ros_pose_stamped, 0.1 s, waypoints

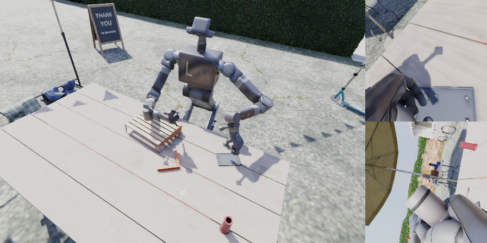R 466 66 265, -58 68 43, 68 71 -20, 0, tips 37 65 102, 20 35 72, 5 33 72, -9 29 68, -21 28 67. L 447 408 68, -2 -20 -98, -46 -87 18, 9, tips 18 -30 107, 18 -64 108, 6 -44 74, -10 -41 66, -22 -39 60. Base. Camera 1292 431 948, -70 -29 -65, -42 90 5
right_pose: {position: {x: 0.4656, y: 0.0664, z: 0.2647}, orientation: {x: -0.275, y: -0.455, z: -0.266, w: 0.804}}
right_gripper: {position: 0.0000}
right_thumb: {thumb_x: 0.0365, thumb_y: 0.0654, thumb_z: 0.1017}
right_index: {index_x: 0.0195, index_y: 0.0347, index_z: 0.0723}
right_middle: {middle_x: 0.0055, middle_y: 0.0333, middle_z: 0.0720}
right_ring: {ring_x: -0.0091, ring_y: 0.0287, ring_z: 0.0684}
right_little: {little_x: -0.0211, little_y: 0.0278, little_z: 0.0671}
left_pose: {position: {x: 0.4474, y: 0.4079, z: 0.0675}, orientation: {x: 0.967, y: -0.236, z: 0.015, w: 0.098}}
left_gripper: {position: 0.0087}
left_thumb: {thumb_x: 0.0176, thumb_y: -0.0301, thumb_z: 0.1066}
left_index: {index_x: 0.0182, index_y: -0.0640, index_z: 0.1083}
left_middle: {middle_x: 0.0059, middle_y: -0.0436, middle_z: 0.0741}
left_ring: {ring_x: -0.0100, ring_y: -0.0406, ring_z: 0.0664}
left_little: {little_x: -0.0216, little_y: -0.0392, little_z: 0.0597}
base: {forward: 0.0000, left: 0.0000, turn_left: 0.000}

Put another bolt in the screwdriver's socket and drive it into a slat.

right_pose: {position: {x: 0.4695, y: 0.0680, z: 0.2953}, orientation: {x: -0.276, y: -0.457, z: -0.267, w: 0.802}}
right_thumb: {thumb_x: 0.0336, thumb_y: 0.0715, thumb_z: 0.0985}
right_index: {index_x: 0.0217, index_y: 0.0447, index_z: 0.0543}
right_middle: {middle_x: 0.0055, middle_y: 0.0415, middle_z: 0.0552}
right_ring: {ring_x: -0.0098, ring_y: 0.0426, ring_z: 0.0514}
right_little: {little_x: -0.0210, little_y: 0.0388, little_z: 0.0462}
left_pose: {position: {x: 0.4467, y: 0.4494, z: 0.0526}, orientation: {x: 0.987, y: -0.163, z: -0.004, w: 0.009}}
left_gripper: {position: 0.0084}
left_thumb: {thumb_x: 0.0176, thumb_y: -0.0299, thumb_z: 0.1067}
left_index: {index_x: 0.0181, index_y: -0.0640, index_z: 0.1082}
left_middle: {middle_x: 0.0058, middle_y: -0.0438, middle_z: 0.0737}
left_ring: {ring_x: -0.0100, ring_y: -0.0400, ring_z: 0.0661}
left_little: {little_x: -0.0214, little_y: -0.0392, little_z: 0.0598}
base: {forward: -0.0003, left: -0.0007, turn_left: -0.001}
